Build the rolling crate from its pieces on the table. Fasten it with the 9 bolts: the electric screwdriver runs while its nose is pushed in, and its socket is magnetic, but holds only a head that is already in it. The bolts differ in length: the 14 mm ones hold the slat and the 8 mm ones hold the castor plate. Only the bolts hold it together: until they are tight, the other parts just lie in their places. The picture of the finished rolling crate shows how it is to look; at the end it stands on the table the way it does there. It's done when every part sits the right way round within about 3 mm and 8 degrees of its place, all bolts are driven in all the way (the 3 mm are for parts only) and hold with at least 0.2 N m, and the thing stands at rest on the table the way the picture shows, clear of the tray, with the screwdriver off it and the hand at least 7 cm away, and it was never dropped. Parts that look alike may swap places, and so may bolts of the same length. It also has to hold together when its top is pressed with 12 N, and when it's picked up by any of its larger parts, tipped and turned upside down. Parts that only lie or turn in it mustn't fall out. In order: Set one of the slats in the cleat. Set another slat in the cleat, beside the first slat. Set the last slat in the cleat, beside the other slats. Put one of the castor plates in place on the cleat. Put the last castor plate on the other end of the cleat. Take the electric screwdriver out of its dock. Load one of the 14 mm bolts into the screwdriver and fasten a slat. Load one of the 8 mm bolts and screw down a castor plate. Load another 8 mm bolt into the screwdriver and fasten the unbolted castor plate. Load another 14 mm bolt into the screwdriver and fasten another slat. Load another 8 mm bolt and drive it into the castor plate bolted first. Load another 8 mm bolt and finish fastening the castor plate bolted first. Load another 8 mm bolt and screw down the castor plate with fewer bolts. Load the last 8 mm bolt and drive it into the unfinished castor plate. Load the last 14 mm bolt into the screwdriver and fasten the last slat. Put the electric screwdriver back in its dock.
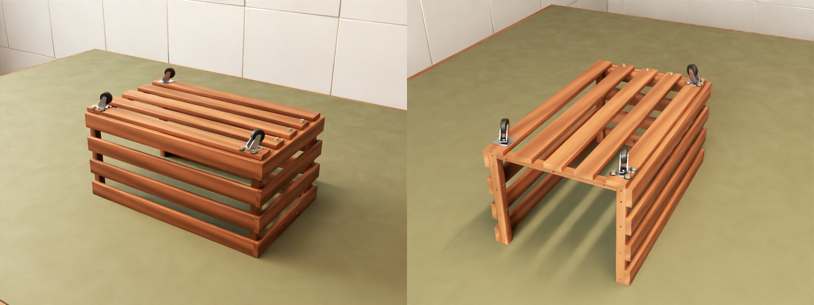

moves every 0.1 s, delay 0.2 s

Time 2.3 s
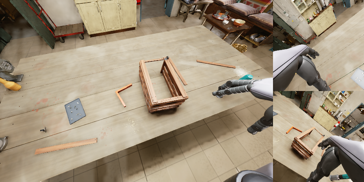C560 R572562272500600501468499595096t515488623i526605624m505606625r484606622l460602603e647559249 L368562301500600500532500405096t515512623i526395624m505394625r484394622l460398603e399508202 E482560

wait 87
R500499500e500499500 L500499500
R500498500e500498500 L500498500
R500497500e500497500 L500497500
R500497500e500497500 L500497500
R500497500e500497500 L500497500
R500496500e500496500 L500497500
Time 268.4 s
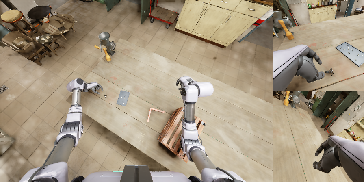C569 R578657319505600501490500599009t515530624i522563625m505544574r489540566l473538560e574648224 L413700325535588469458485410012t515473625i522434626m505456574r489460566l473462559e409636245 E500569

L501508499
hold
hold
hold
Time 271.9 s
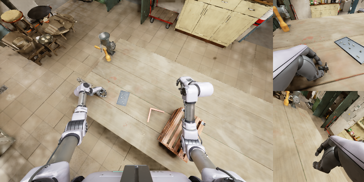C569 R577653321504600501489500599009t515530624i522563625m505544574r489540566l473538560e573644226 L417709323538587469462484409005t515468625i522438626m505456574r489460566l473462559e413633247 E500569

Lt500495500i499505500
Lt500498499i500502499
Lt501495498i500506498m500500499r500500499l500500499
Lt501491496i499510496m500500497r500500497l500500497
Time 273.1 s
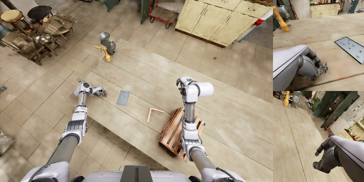C569 R578657319504600501490500599009t515530624i522563625m505544574r489540566l473538560e574648224 L418714322538587468461484409000t514462624i521443626m505456568r489459560l473462555e414637246 E500569

L500497500i499511495m500500497l500499498
L499495500m500499498r500499498
L499494500m500499498l500499499
L500492500r500499499l500499499
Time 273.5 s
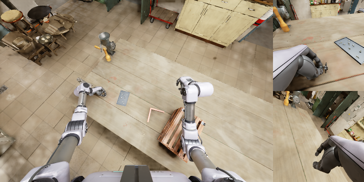C569 R577653321504600501489500599009t515530624i522563625m505544574r489540566l473538560e573644226 L417709323538587469462484409000t514462624i521444625m505456564r488459557l473461552e413633247 E500569

L500490500
L500488501
L500488501
L500491500t503490497
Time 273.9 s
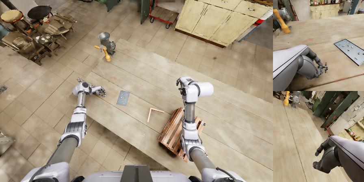C569 R578657319504600501490500599009t515530624i522563625m505544574r489540566l473538560e574648224 L418709322538587468461484409000t514462624i521444625m505455563r488457556l472460551e413638244 E500569

L500494500499500499500
L500496500
hold
hold
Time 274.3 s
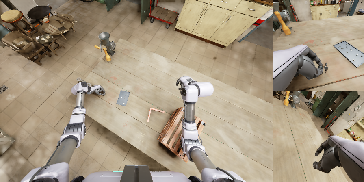C569 R578657319504600501490500599009t515530624i522563625m505544574r489540566l473538560e574648224 L418705322538587468461483409000t514462624i521444625m505455562r488457556l472460551e412639243 E500569

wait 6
Lt504489497
hold
hold
hold
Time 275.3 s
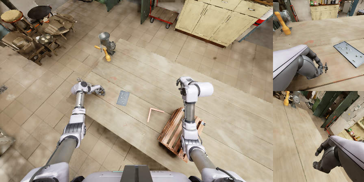C569 R578657319504600501490500599009t515530624i522563625m505544574r489540566l473538560e574648224 L418705322539586468461483409000t514462624i521444625m505455562r488457556l472460551e412639243 E500569

hold
Lt502489496
hold
hold
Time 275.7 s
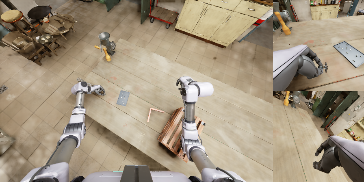C569 R578657319504600501490500599009t515530624i522563625m505544574r489540566l473538560e574648224 L418705322539586468461483409000t515462624i521443625m505455562r488457556l472460551e412639243 E500569

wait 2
Lt503490497
R500498500 L500499499501501500500
R500494500 L502495497503504500500
R500488500 L504491493505507500500
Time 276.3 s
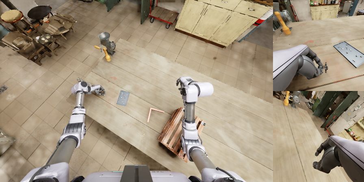C569 R578657319504600501490500599009t515530624i522563625m505544574r489540566l473538560e574648224 L418705322539586468461483409000t514462624i521443625m505455562r488457556l472460551e412639243 E500569

R500483500 L507484487509512499500
R500481500 L509479482512517499500
R500484500 L510473479514521499500
R501487501 L511470478516523499500
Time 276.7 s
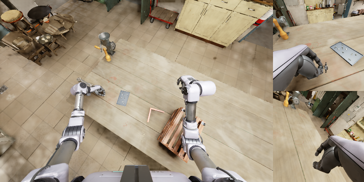C569 R577649321504600501489499599009t515530624i522563625m505544574r489540566l473538560e574643228 L418697320536589471452491413000t514462624i521444625m505455562r488457556l472460551e409636238 E500569

L511471478516524499500
L512473477516524498500
R500500500 L512474477516524498500
L511475477516524498500
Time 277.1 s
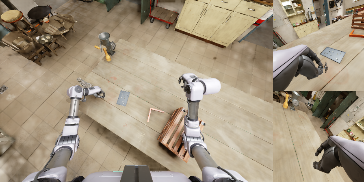C569 R577643321504600501489499599009t515530624i522563625m505544574r489540566l473538560e575642231 L423685311528594482426509433000t515462624i521444625m505455562r488457556l472460551e403637227 E500569

L511476478515524498500
L510477478515524498500
L510477477516524498500
L510478477516524499500
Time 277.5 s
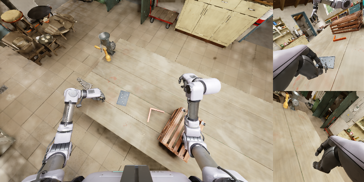C569 R578647319504600501490500599009t515530624i522563625m505544574r489540566l473538560e576646229 L429679301525597495408522467000t515462624i521444625m505455562r488457556l472460551e397639218 E500569

L510480478516523499500
R500500500 L510480478516523498500
L508482480513521498500
L507485483511518499500
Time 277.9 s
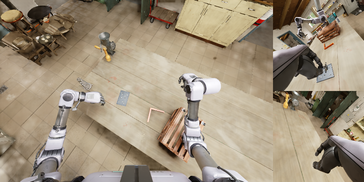C569 R578647319504600501490500599009t515530624i522563625m505544574r489540566l473538560e576646229 L433669292527596510404526507000t515462624i521444625m505455562r488457556l472460551e390635212 E500569

L506490489508513499500
L504495493505508499500
L501497496
L500499499
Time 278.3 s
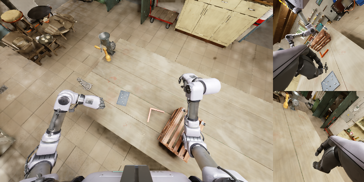C569 R578648319504600501490500599009t515530624i522563625m505544574r489540566l473538560e576646229 L437663285532593519410524536000t515462624i521444625m505455562r488457556l472460551e385632210 E500569

hold
hold
Lt503489496
hold
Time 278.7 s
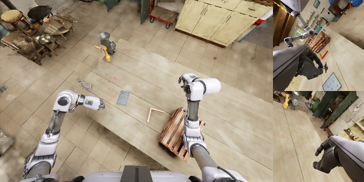C569 R578648319504600501490500599009t515530624i522563625m505544574r489540566l473538560e576646229 L437662284533592519411524540000t515462624i521444625m505455562r488457556l472460551e385631210 E500569

B500500499
B499499494
B498498487
B496498479
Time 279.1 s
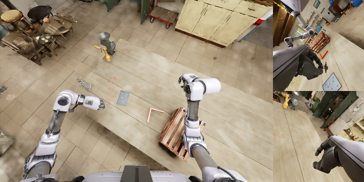C569 R577643321504600501489500599009t515530624i522563625m505544574r489540566l473538560e575642231 L436658285533592520411524539000t515462624i521444625m505455562r488457556l472460551e384627210 E500569

B495497470
B494496462
B493495456
B492494449
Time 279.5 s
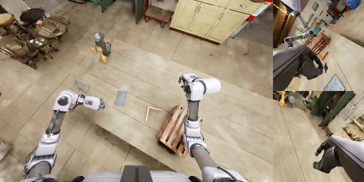C569 R587647317504600501491500600009t515530624i522563625m505544574r489540566l473538560e584646227 L446662284534592519412524541000t515462624i521444625m505455562r488457556l472460551e393631210 E500569

B491494443
B490493437
B489493432
B488492427
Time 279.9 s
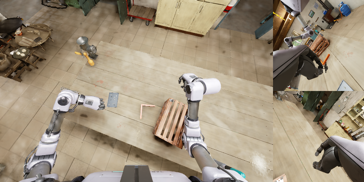C569 R583644313504600501492499600009t515530624i522563625m505544574r489540566l473538560e579643223 L441659281534592519412524541000t515462624i521444625m505455562r488457556l472460551e387628208 E500569

B487492423
B487492421
B487492419
B486491418
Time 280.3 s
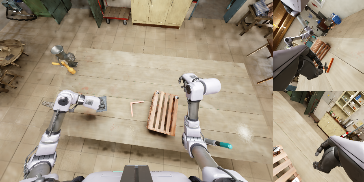C569 R583649317504600501492499600009t515530624i522563625m505544574r489540566l473538560e579647227 L441663285534592519412524541000t515462624i521444625m505455562r488457556l472460551e387633212 E500569

B486491417
B486491415
B487491418
Lt503490497 B487492420
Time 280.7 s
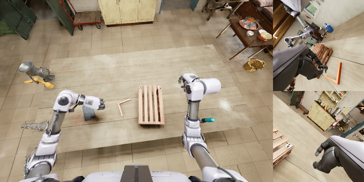C568 R587648320504600501491499600009t515530624i522563625m505544574r489540566l473538560e584647230 L446663287534592519412524541000t515462624i521444625m505455562r488457556l472460551e392632214 E500569

B487492421
B487492424
B488492429
B489493433
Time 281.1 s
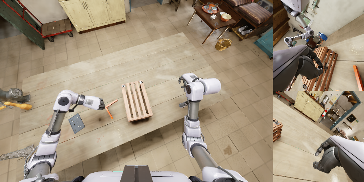C569 R586645317504600501493499600009t515530624i522563625m505544574r489540566l473538560e582644227 L444660287534592518413524542000t515462624i521444625m505455562r488457556l472460551e390629214 E500569

B490494438
B491494444
B492494449
B493495457
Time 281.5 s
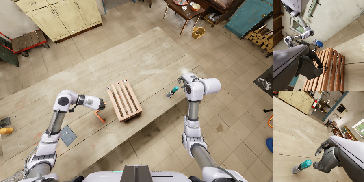C569 R582648317504600501492499600009t515530624i522563625m505544574r489540566l473538560e578647227 L440663286534592518412524542000t515462624i521444625m505455562r488457556l472460551e386632213 E500569

B494496464
B496497471
B497498479
B498499488
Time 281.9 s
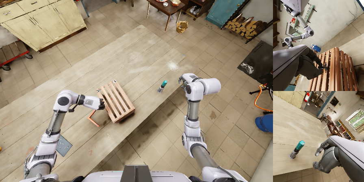C569 R580648317504600501491499600009t515530624i522563625m505544574r489540566l473538560e577647227 L438663284533592519412524540000t515462624i521444625m505455562r488457556l472460551e385632210 E500569

hold
hold
hold
hold
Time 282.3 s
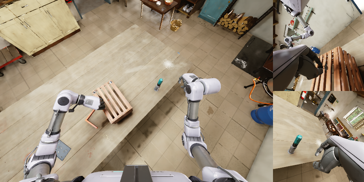C569 R581648319504600501489500599009t515530624i522563625m505544574r489540566l473538560e580646229 L441662284533592519411524539000t515462624i521444625m505455562r488457556l472460551e388632209 E500569

hold
hold
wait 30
R496499499500499501500 L502500497501502499500
R491498497501498503500 L504500492503506498500
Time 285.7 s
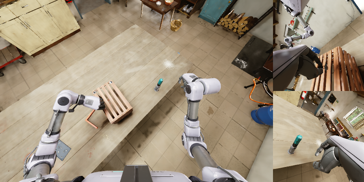C569 R581648319504600501489500599009t515530624i522563625m505544574r489540566l473538560e579646229 L441662284533592520411524539000t515462624i521444625m505455562r488457556l472460551e388632209 E500569

R481497495501496507500 L508499484506511496500
R472495493502493510500 L513499477509516494500
R464494491502491513500 L516502472511521493500
R460495489502490515500 L519506469512523492500
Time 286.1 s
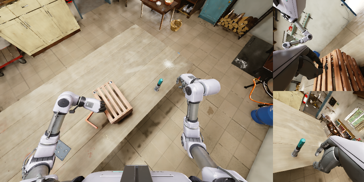C569 R575647318497600502485497599009t515530624i522563625m505544574r489540566l473538560e579647228 L444662279540589521418525551000t515462624i521444625m505455562r488457556l472460551e388631207 E500569

R456497489503489516500 L519510470511522491500
R453499490503489517500 L516513474510519492500
R452501491503489517500 L510515483507514495500
R452503491503489517500 L506515490504508497500
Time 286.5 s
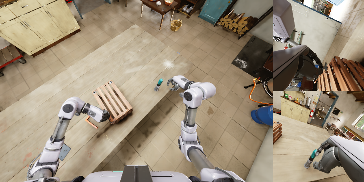C569 R557645313476597504471489595009t515530624i522563625m505544574r489540566l473538560e575649224 L452665266557580520441522578000t515462624i521444625m505455562r488457556l472460551e392634201 E500569

R454505490503489517500 L503512496501503499500
R455508490503489517500 L501509498500501500500
R456509491503489517500 L500507500
R455510491503489517500 L499504500
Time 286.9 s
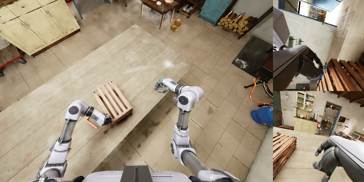C569 R536646309453588502460477589009t515530624i522563625m505544574r489540566l473538560e564651219 L455670262562576518451520585000t515462624i521444625m505455562r488457556l472460551e399639198 E500569

R458510492503490515500
R463510493503491513500 L500500500
R472508495502494510500
R481506496501496507500
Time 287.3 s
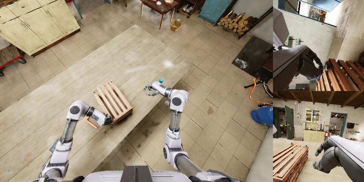C569 R516650305434575497454463581009t515530624i522563625m505544574r489540566l473538560e553652214 L454672262562576518451520585000t515462624i521444625m505455562r488457556l472460551e401640198 E500569

R489503497
R496501499500499502500
hold
hold
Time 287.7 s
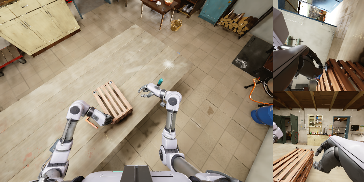C569 R509652304428570494453458578009t515530624i522563625m505544574r489540566l473538560e547652212 L455672262562576518451520585000t515462624i521444625m505455562r488457556l472460551e401640198 E500569

hold
hold
hold
hold
hold
hold
hold
hold
hold
hold
hold
hold
Li499510496
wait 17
L500501500502495499500
L500503499504490498500
L499503498503491498500
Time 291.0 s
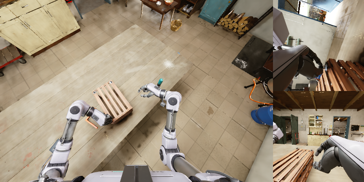C569 R509652304428569494453458578009t515530624i522563625m505544574r489540566l473538560e547652212 L455672262562576518451520585000t515462624i521444625m505455562r488457556l472460551e401640198 E500569

L500502500
L501502501
L501503500
hold
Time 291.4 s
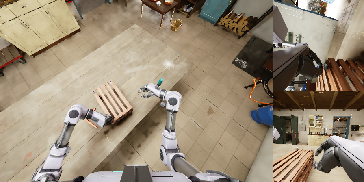C569 R509652304428569494453458578009t515530624i522563625m505544574r489540566l473538560e547652212 L455673262561574528443518580000t515462624i521444625m505455562r488457556l472460551e396637193 E500569

L500502500
Lt502489496
hold
L500501500t502489497
